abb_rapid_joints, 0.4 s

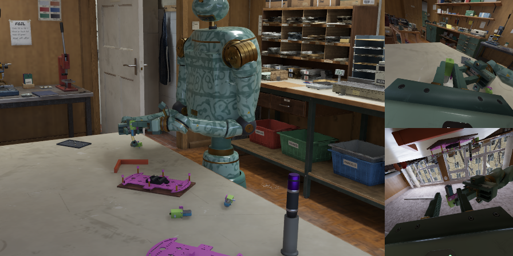R joints 8 -1 2 83 120 -91 -68, 440 -43 134, 27 96 6, -96 27 2, 38. L joints -8 -3 -15 112 72 -40 -58, 439 3 180, 71 -70 -7, -71 -71 -4, 18. Torso joints 363. Base. Camera 1173 1871 626, -46 -86 -23, -88 47 1
T_ROB_R: MoveAbsJ [8.2,-1.2,1.6,83.2,120.3,-90.8,-67.5], vmax, fine, tool0;
T_ROB_R: g_MoveTo 38.0;
T_ROB_L: MoveAbsJ [-7.8,-3.1,-15.1,112.3,71.7,-40.5,-57.9], vmax, fine, tool0;
T_ROB_L: g_MoveTo 18.3;
Set_torso [363.1];
Set_base [0.0,0.0,0.0];

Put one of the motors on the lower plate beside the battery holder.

T_ROB_R: MoveAbsJ [7.8,0.0,2.0,83.6,121.9,-91.6,-67.2], vmax, fine, tool0;
T_ROB_L: g_MoveTo 0.0;
Set_base [0.0,-0.1,0.0];
